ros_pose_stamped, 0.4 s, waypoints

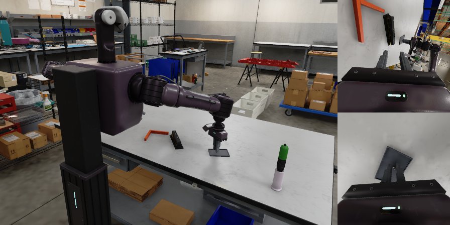R 557 -313 30, 0 0 -100, 45 89 1, 11. L 436 137 170, 37 -78 -50, 22 -45 86, 32. Base. Camera -654 -758 719, 79 51 -35, 55 -84 2
right_pose: {position: {x: 0.5570, y: -0.3128, z: 0.0302}, orientation: {x: 0.233, y: 0.973, z: 0.003, w: 0.001}}
right_gripper: {position: 0.0115}
left_pose: {position: {x: 0.4355, y: 0.1368, z: 0.1698}, orientation: {x: 0.845, y: 0.192, z: 0.105, w: 0.488}}
left_gripper: {position: 0.0318}
base: {forward: 0.0000, left: 0.0000, turn_left: 0.000}

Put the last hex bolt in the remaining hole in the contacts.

right_pose: {position: {x: 0.5577, y: -0.3128, z: 0.0124}, orientation: {x: 0.243, y: 0.970, z: 0.003, w: 0.000}}
right_gripper: {position: 0.0100}
left_pose: {position: {x: 0.4354, y: 0.1366, z: 0.1699}, orientation: {x: 0.845, y: 0.192, z: 0.105, w: 0.488}}
